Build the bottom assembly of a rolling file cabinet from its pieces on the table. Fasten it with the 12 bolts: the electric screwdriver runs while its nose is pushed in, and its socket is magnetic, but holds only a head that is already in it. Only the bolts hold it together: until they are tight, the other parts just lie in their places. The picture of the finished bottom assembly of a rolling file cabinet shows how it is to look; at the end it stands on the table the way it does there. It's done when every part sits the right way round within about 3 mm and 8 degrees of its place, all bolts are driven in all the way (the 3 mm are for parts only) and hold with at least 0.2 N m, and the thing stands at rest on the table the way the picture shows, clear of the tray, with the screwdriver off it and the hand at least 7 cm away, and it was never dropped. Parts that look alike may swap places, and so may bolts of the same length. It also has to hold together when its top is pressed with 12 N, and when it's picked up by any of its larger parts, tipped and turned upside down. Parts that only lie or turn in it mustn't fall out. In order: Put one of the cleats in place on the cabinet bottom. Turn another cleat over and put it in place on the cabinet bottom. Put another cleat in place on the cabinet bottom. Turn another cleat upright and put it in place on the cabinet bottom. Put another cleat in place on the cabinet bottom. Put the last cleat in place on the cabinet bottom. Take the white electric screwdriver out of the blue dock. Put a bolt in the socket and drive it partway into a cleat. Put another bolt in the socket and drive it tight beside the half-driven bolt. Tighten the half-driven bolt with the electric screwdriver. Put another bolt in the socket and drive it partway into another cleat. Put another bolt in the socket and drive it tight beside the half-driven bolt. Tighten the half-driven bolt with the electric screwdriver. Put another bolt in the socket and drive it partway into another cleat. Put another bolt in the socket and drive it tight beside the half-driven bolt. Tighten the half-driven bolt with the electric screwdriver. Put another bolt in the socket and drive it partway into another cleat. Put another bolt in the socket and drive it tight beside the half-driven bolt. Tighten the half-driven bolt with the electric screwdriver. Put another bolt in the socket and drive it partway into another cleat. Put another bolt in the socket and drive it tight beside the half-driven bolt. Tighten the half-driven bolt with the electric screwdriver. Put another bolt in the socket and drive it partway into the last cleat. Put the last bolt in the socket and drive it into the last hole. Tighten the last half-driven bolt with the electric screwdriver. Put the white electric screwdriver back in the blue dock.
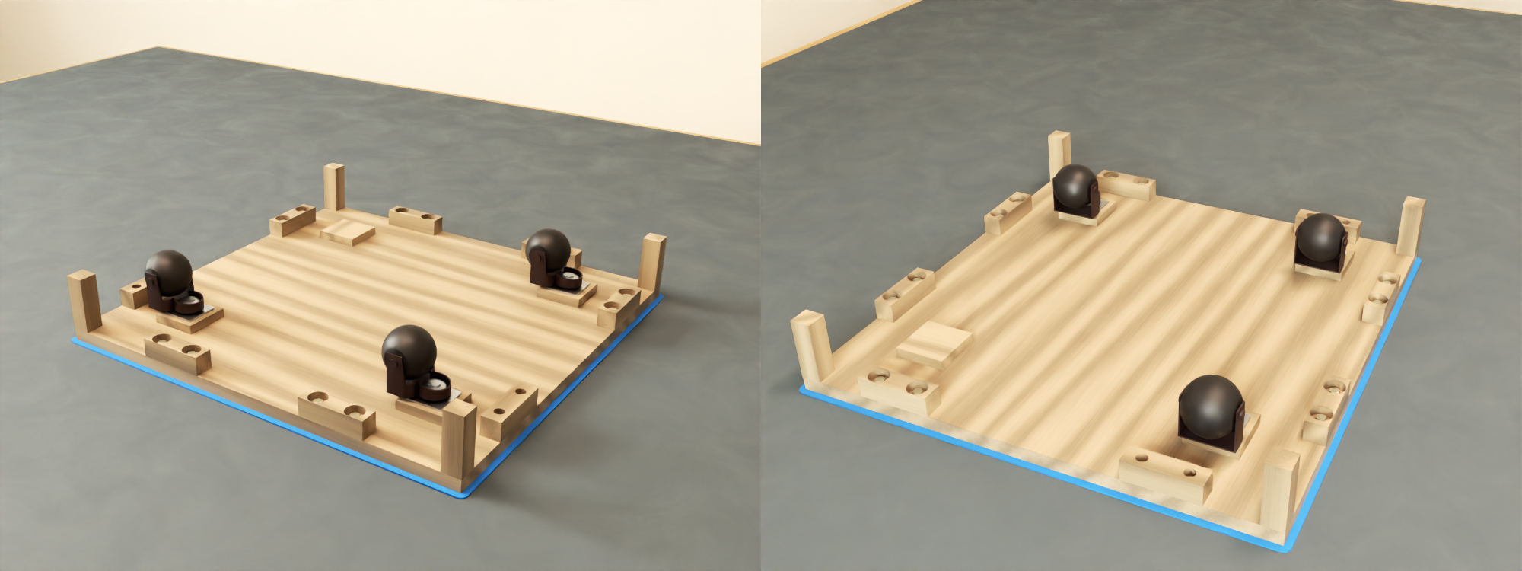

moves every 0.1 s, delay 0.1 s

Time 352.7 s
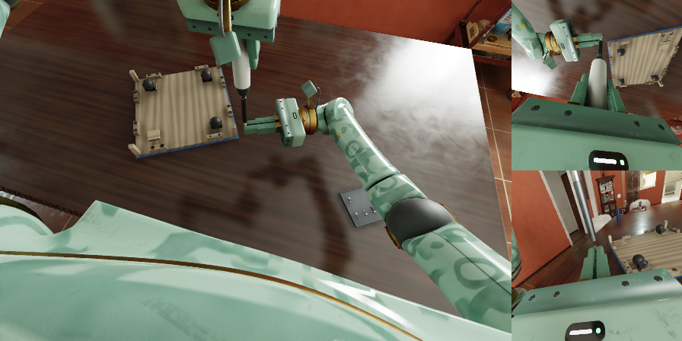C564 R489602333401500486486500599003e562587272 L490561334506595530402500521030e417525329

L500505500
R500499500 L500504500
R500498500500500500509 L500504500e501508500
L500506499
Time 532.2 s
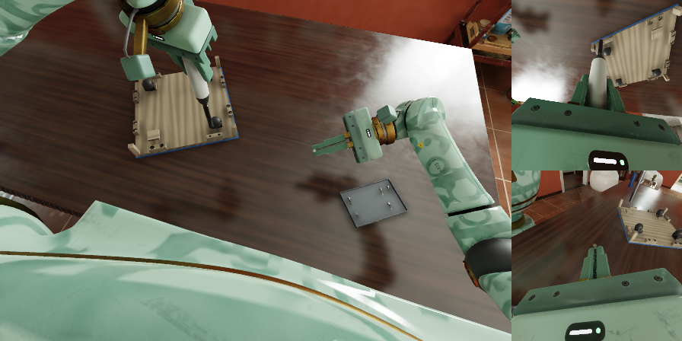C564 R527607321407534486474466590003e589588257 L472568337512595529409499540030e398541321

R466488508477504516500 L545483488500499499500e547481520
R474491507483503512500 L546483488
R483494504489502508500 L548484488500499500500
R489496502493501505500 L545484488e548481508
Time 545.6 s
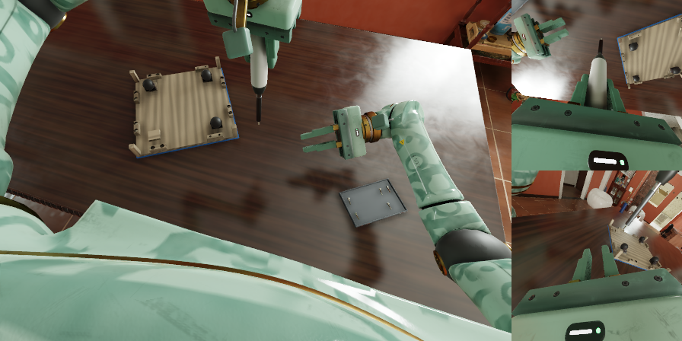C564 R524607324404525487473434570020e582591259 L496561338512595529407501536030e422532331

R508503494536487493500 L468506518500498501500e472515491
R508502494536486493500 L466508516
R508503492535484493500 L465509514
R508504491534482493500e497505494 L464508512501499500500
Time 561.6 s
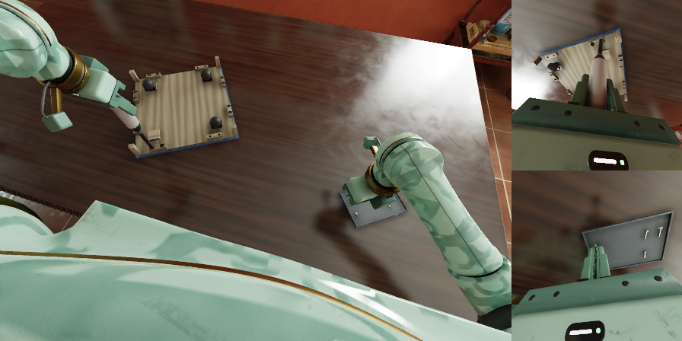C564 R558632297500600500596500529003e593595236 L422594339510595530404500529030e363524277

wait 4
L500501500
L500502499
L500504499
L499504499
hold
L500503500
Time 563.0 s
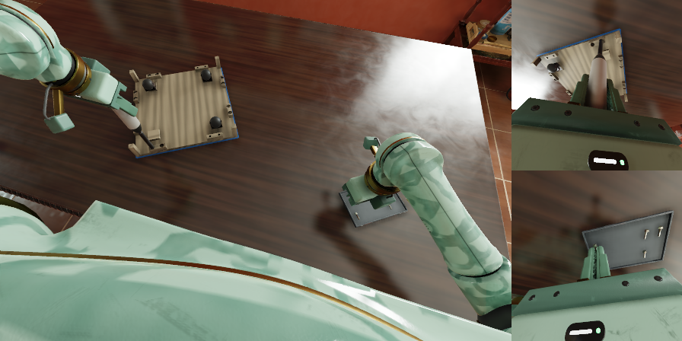C564 R558632297500600500596500529003e593595236 L422595339509595530404500529030e363525278

hold
L500503499
L500502499
L500500499
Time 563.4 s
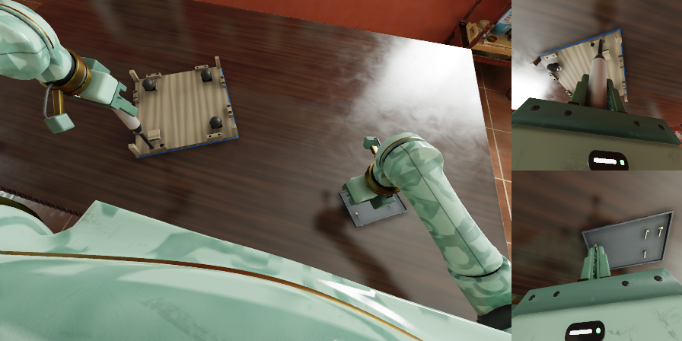C564 R558632297500600500596500529003e593595237 L422595339509595530404500529030e363525278

L500499500
hold
hold
hold
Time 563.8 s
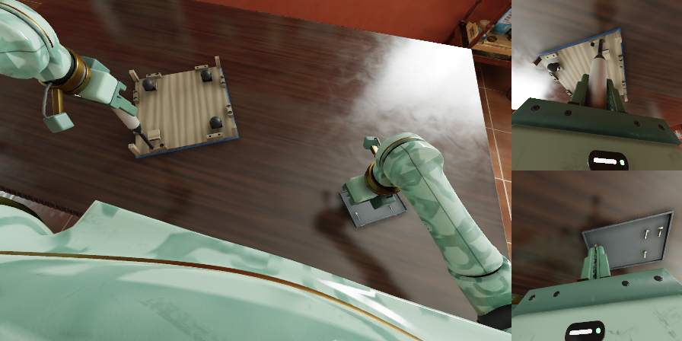C564 R558632297500600500596500529003e593595236 L422594339509595530404500529030e363525278

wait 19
L500500499
R500493500 L501496499
R500484500 L501491498
R499471500e524476519 L501484498
R497459500e534461529 L501479498
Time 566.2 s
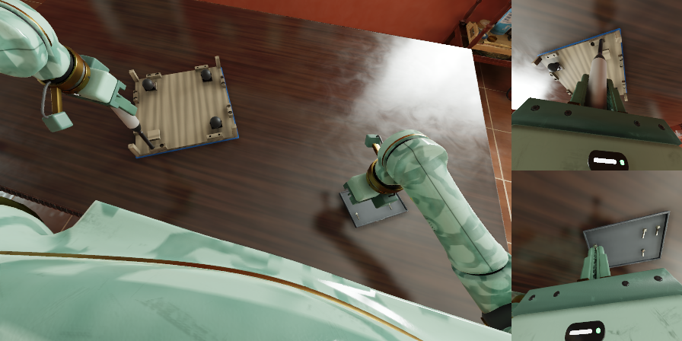C564 R558628297500600501596499529003e595593238 L423593338509595529404500529030e363524277

R491456505 L507480500
R481461512499500501500e511463543 L516484502
R470473521e496470547 L525487504
R463486527 L531489506
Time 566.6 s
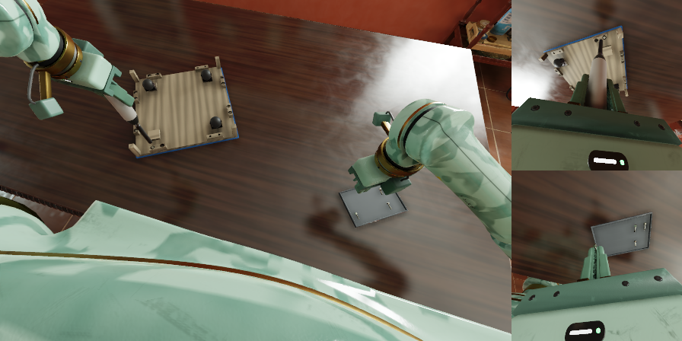C564 R554612300501600501596499529003e605578253 L426586338509595529404500529030e363525279

R459495530 L534489505
R458498531 L537489504
R458499532 L538489504
R458500531e455503526 L537490505
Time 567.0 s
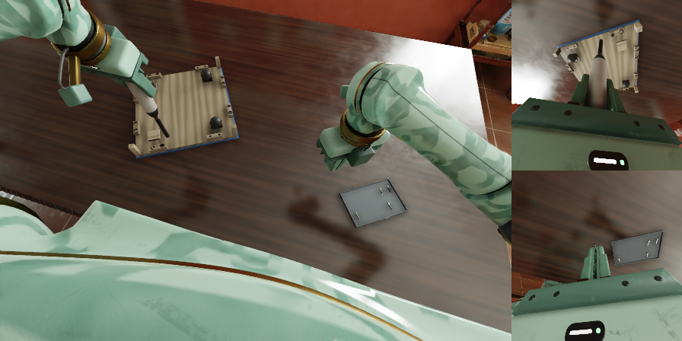C564 R538608312500600499596500529003e593573271 L440581340509595529404500529030e370540293

R458500530 L535490505
R457500528 L534490506
R457499528504500501500 L535489506
R457499529507500502500 L535489505
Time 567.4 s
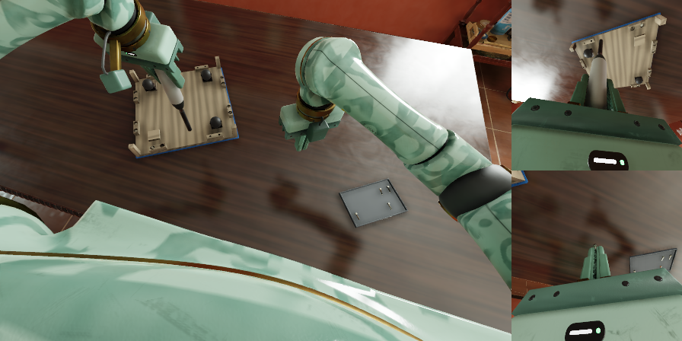C564 R520609325500600499596500529003e574572281 L455577343509595529404500529030e384547309

R461501528517500506500 L534489503
R466504525528500510500 L534489502
R475504520536499512500 L535489502
R483503515539499512500e516537464 L536488502
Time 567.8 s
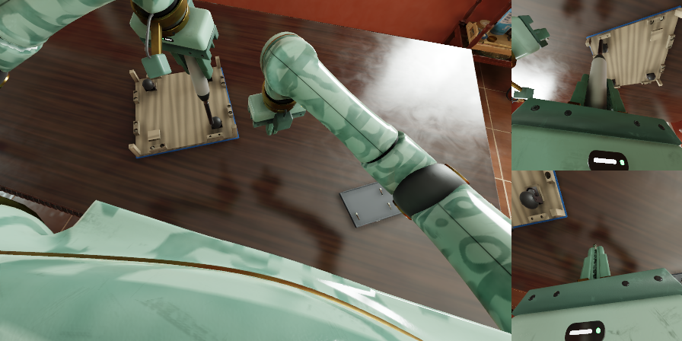C564 R504609337493598521596501529003e561577281 L470573345509595529404500529030e398546319

R489502511539499513500 L535488503
R492501509539499513500 L533489504
R493501508538499512500 L530490503e530495511
R493501507537499512500 L526492502
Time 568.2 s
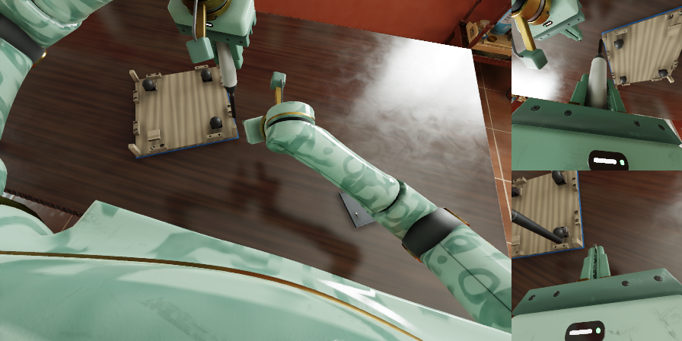C564 R498611343477564573595501530003e571592264 L486569347509595529404500529030e415541328

R493501505535499511500 L519493502
R494501504531499509500 L512495502
R494502504528499508500 L507496501
R495504503523499507500 L504497500
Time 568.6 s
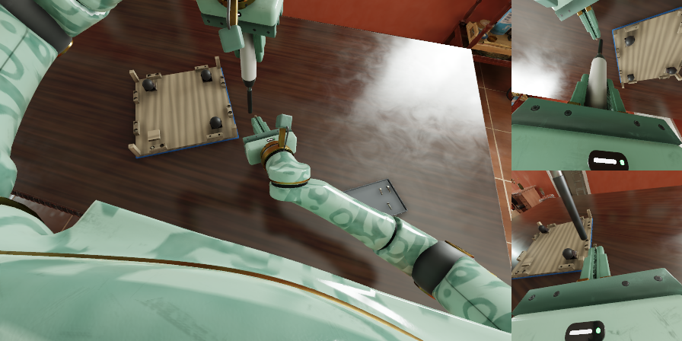C564 R496611345470526592595501531003e572597255 L493567348509595529404500529030e420540330

R496507501517499505500 L503498500
R497506500509499502500
hold
hold
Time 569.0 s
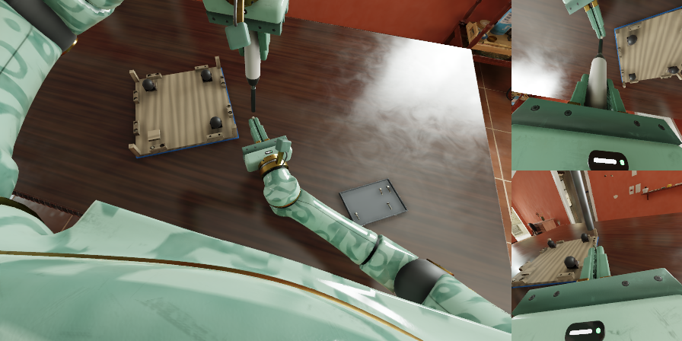C564 R494613346468500595595500532003e566601249 L494566348509595530404500529030e422540330

hold
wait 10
L499503499
L499510500
L499513500
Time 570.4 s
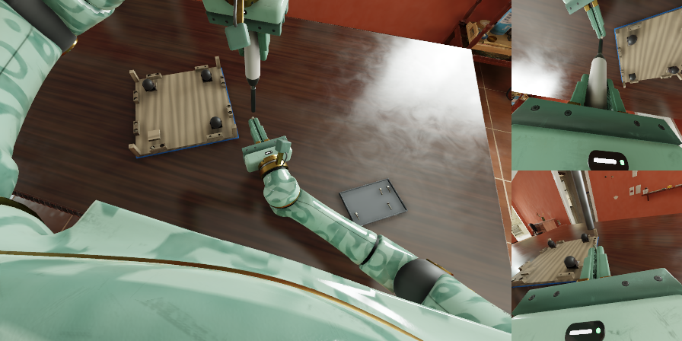C564 R494614347468500595595500532003e566601249 L494567348509595530404500529030e422540330

L499511499
L499508499
R500499499 L500506499
L500504499
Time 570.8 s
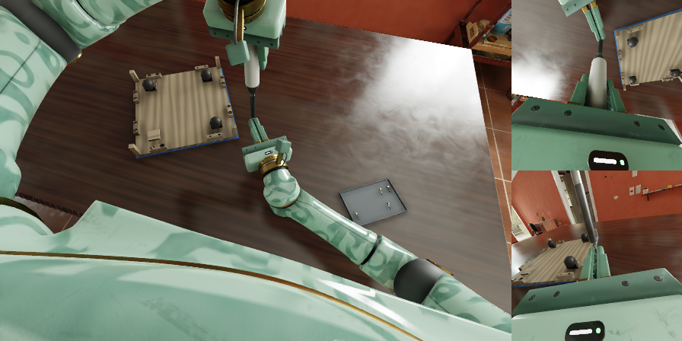C564 R494614347468500595595500532003e566601249 L494572348509595530404500529030e421544329

L500503499
R500498499501500501500 L499504499
L499504499e501508499
L499505500
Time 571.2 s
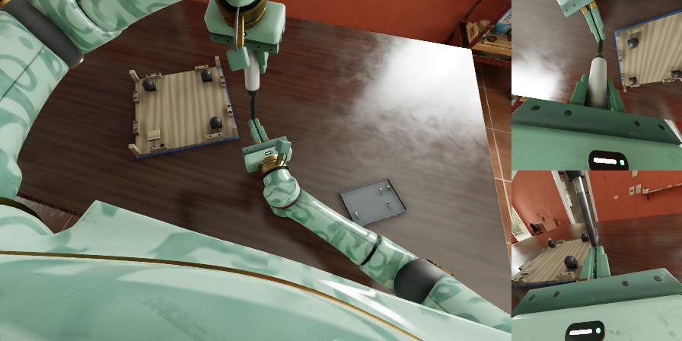C564 R494614346468500595595500532003e566601249 L494574348509595530404500529030e421546329

R500497500 L500506500
hold
hold
L500502498
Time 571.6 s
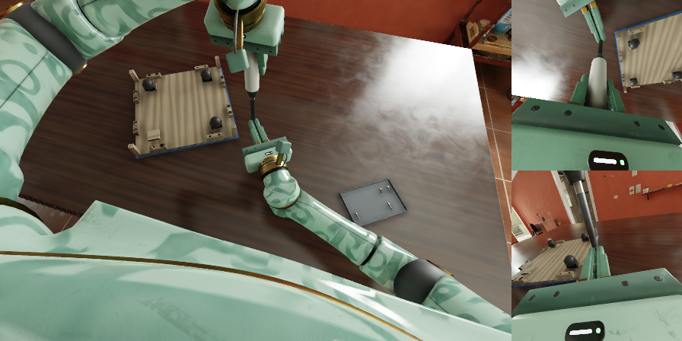C564 R494614346468500595595500532003e566601249 L494575348510595529404501529030e421548328

R500497500501500500509 L501501498
L501499499
L500497500
L500497500
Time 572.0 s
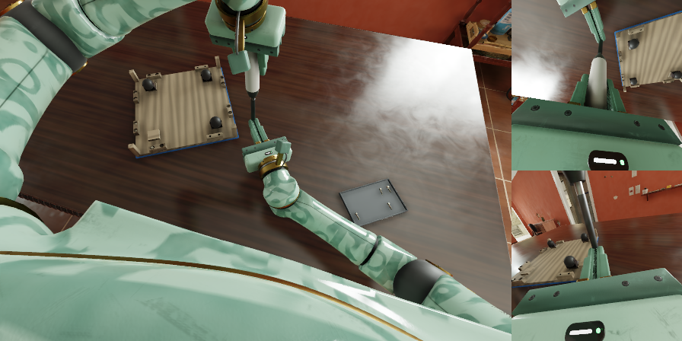C564 R494614346468500595595500532003e566601249 L494574348509595530404500529030e421547329

hold
R500499499 L500499500
hold
hold
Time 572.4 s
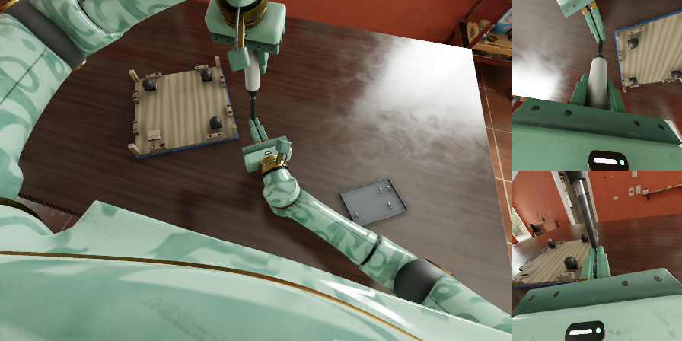C564 R494613346468500595595500532003e566601249 L494574348509595529404500529030e421546329

hold
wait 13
R500500499500500500517
hold
hold
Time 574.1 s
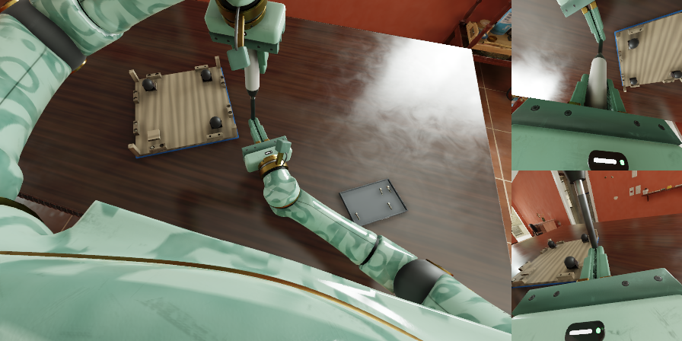C564 R494613346468500595595500532014e566601249 L494574348509595529404500529030e421546329

hold
R501500497 L500496499
R504501488 L500490498
R509503479498500499500 L496486498
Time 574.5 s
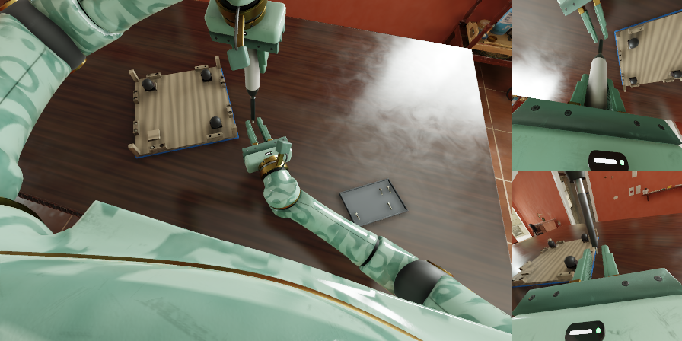C564 R494613345468500595595500532020e566601248 L494573348509595529404500529030e421546329

R519504472492500497500 L485489497
R529504469485500495500 L473496497
R536507467479500492500 L463504496
R540510467475500490497 L458508495e460511483
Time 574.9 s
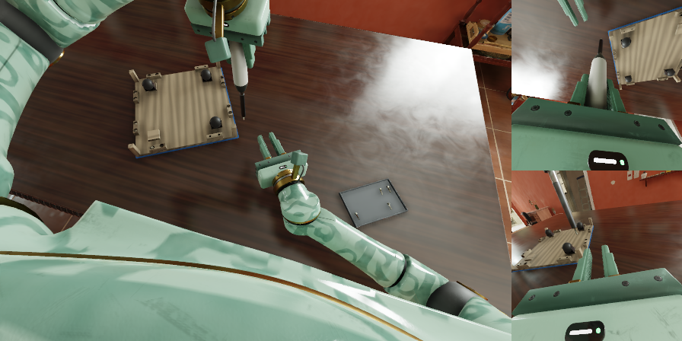C564 R504615334469516593595500532020e576602240 L486570347510595530404500529030e415543328

R540511466472500490509 L457510494
R539511465471499489497 L458510494
R541510466471499489500 L458509493
R544510466472499489497 L458509492
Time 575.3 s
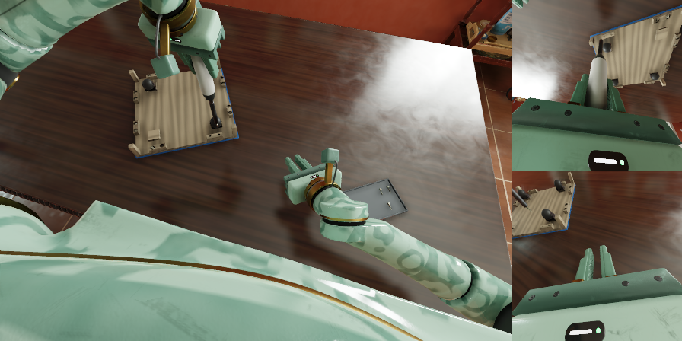C564 R521620319473555579594498533014e595594238 L468575345510595530404501529030e398547320

R545509465472499490500 L457509494
R545509464471499490497 L457509495
R544508465471500489500 L457510495
R543506466471500489504 L457511494500499501500
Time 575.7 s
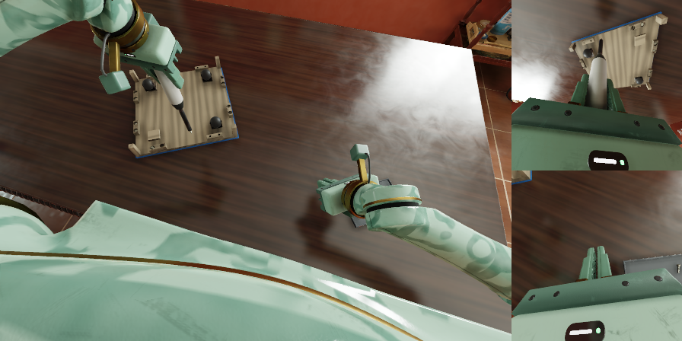C564 R540624305483585550594499535005e608583237 L450579343510595530404501529030e381547306

R542506466471499490500 L458511494
R539506468473499491500 L462509495
R532505475478500492500 L470505495
R524503483484500494500 L479502496
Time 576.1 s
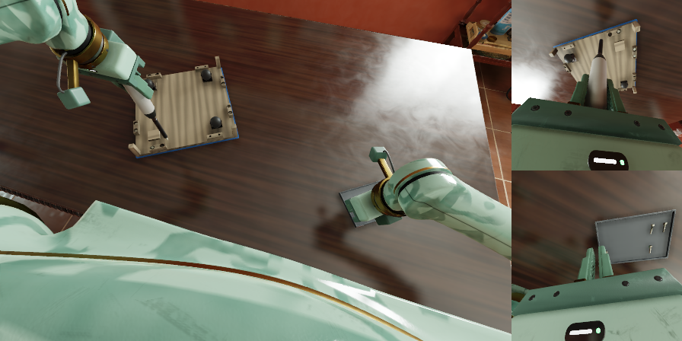C564 R556627291495599514593500537009e616572239 L434584341509595530404500529030e368537289

R515502490490500496500 L488501497
R508501495495500498500 L494500498
hold
R501500499 L499498500
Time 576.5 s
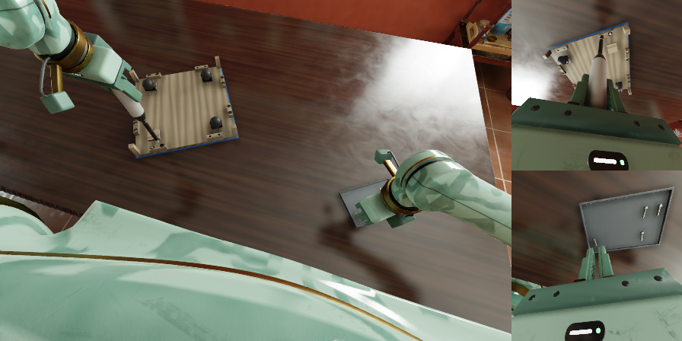C564 R562628287499600501593500537009e618569240 L429585340509595530404500529030e364530283

hold
hold
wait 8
R500504500499500500500
R500511501499499500500
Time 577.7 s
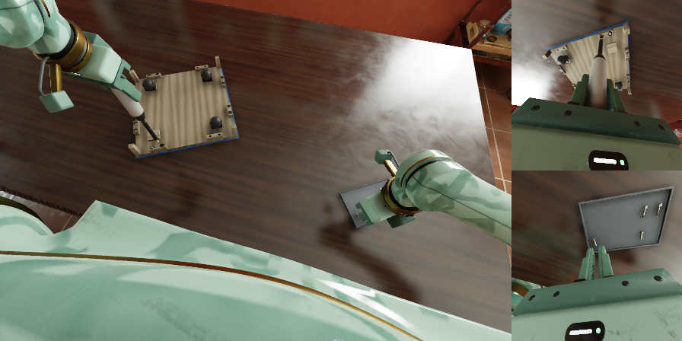C564 R562628287500600501593500537009e618569240 L429585340509595530404500528030e364530283

R500514501
R501512500500499500500
R500508499
R499506499
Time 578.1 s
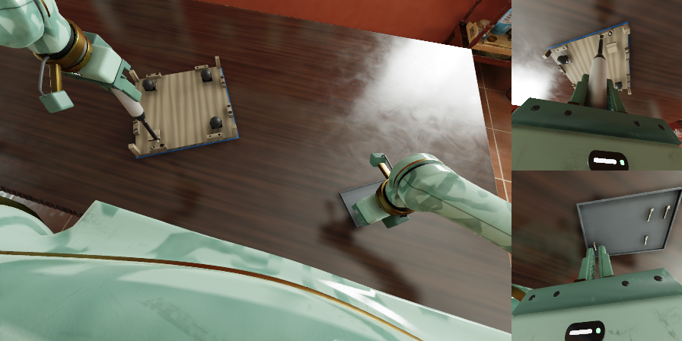C564 R562633288500600500593500538009e616571240 L429585340509595530404500528030e364530283

R499505500
R500504501
R500503500
hold
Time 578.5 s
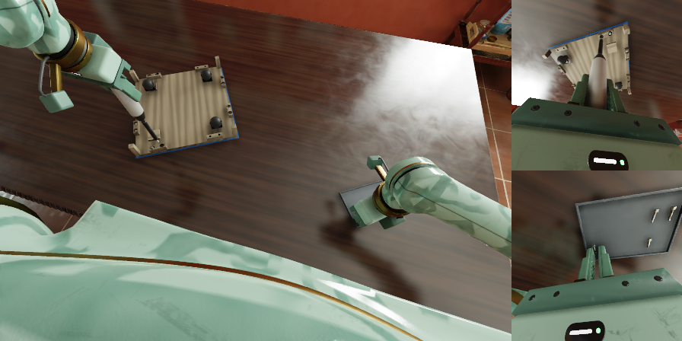C564 R562635288500600500592500538009e616572240 L429585340509595530404500528030e364530283

hold
hold
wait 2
R501499500500500500497
hold
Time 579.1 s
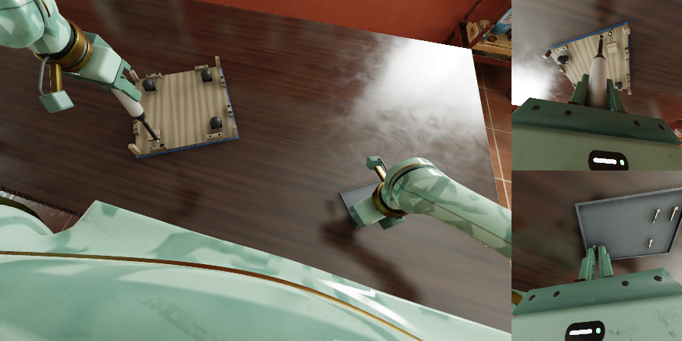C564 R561636288500600500592500538008e615572240 L429585340509595530404500528030e364530283

R500500500500500500497
hold
hold
R500499499500500500504
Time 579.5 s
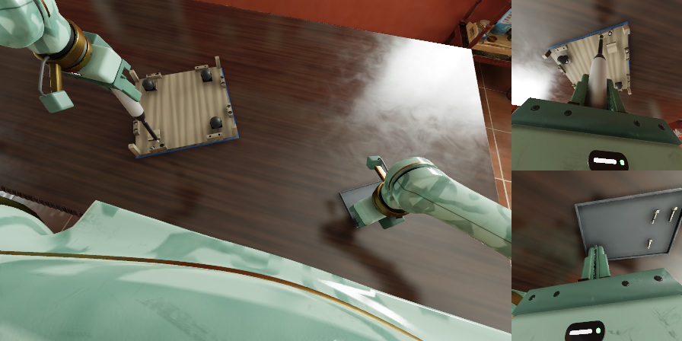C564 R562635288500600500592500538002e615572240 L429585340509595530404500528030e364530283

hold
hold
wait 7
R500498500500500500509
R500494500
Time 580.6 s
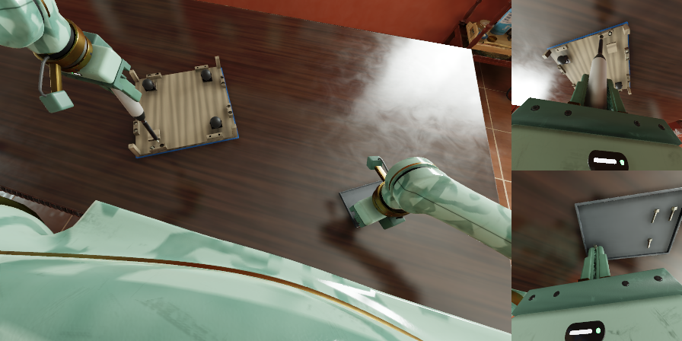C564 R562635288500600500592500538002e616572240 L429585340509595530404500528030e364530283

R500490500
R500489500500500500509
R500491500
hold
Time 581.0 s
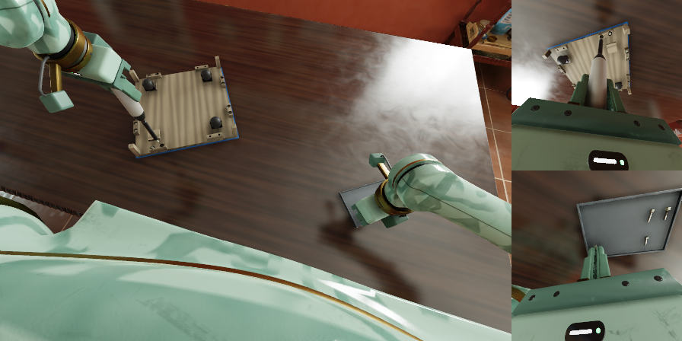C564 R562632288500600500592500538002e616571241 L429585340509595530404500528030e364530283

hold
hold
hold
hold
hold
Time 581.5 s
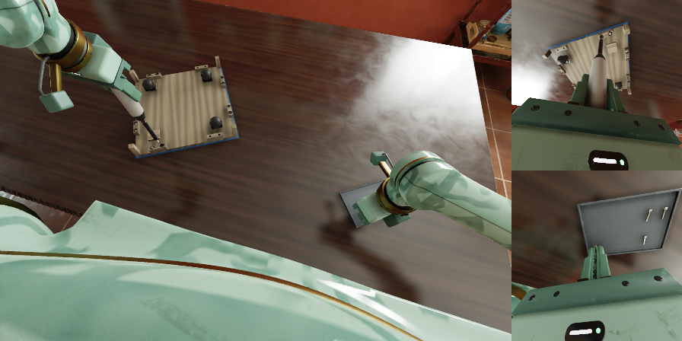C564 R562631288500600500592500538003e616570241 L429585340509595530404500528030e364530283

hold
hold
hold
hold
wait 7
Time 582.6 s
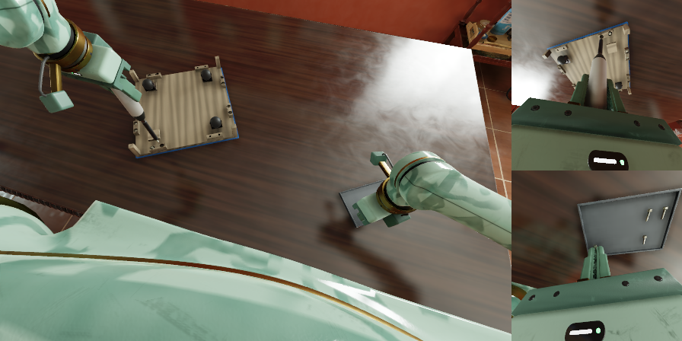C564 R562631288500600500592500538003e616570241 L429585340509595530404500528030e364530283

hold
L500499499
L500505499
L501512500
L500514500
L500512500
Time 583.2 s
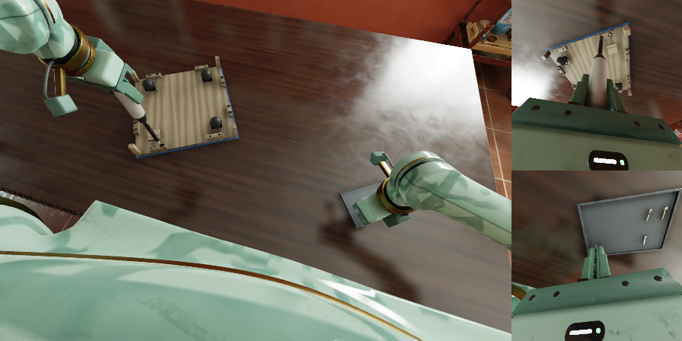C564 R562631288500600500592500538003e616570241 L429587340509595530404500528030e365530283

L499508500
L499504500
L499501500
L500500500
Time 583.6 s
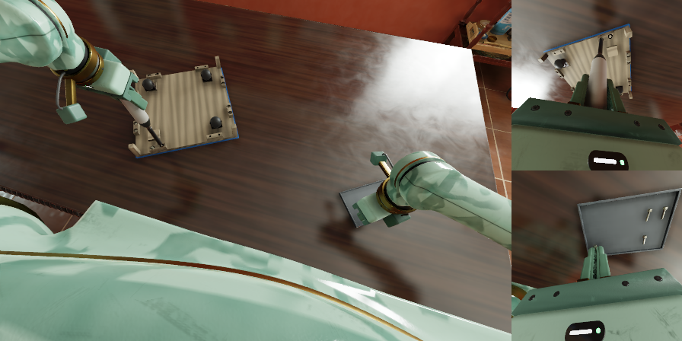C564 R562631288500600500592500538003e616570241 L429591340509595530404500528030e365531283

L501500501
L501500501
L500500501
L499499500
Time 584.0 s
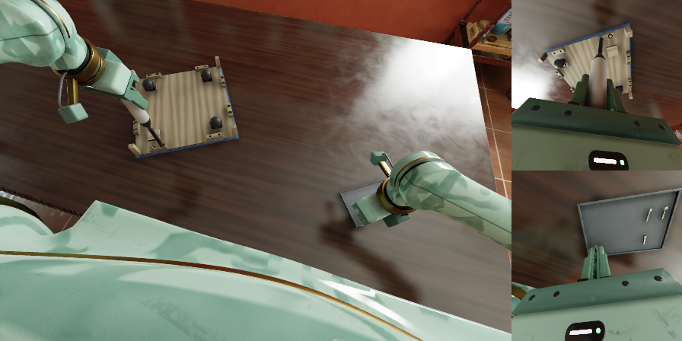C564 R562631288500600500592500538003e616570241 L429592341509595530404500528030e365532284

L498498498
L499499497
L501499497
L503499499
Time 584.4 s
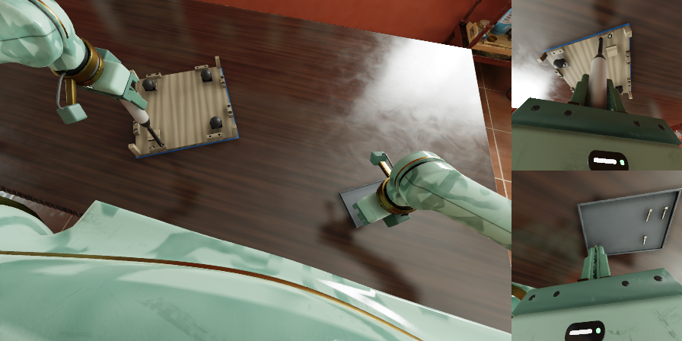C564 R562631288500600500592500538003e616570241 L428592341509595530404500528030e365531283

L502499501
L501499502
L500499501
L499499499
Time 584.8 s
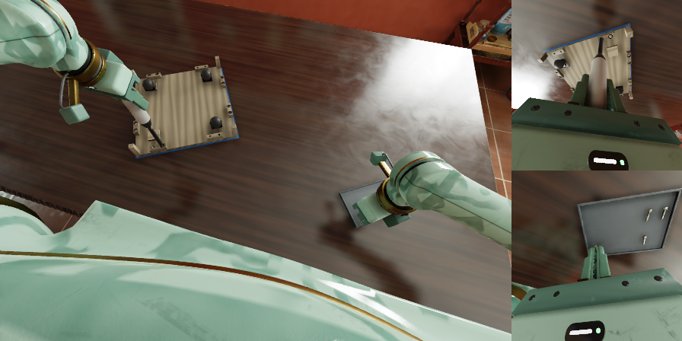C564 R562631288500600500592500538003e616570241 L429592341508595530404500528030e365532284

L499500498
L500500498
hold
L500499499
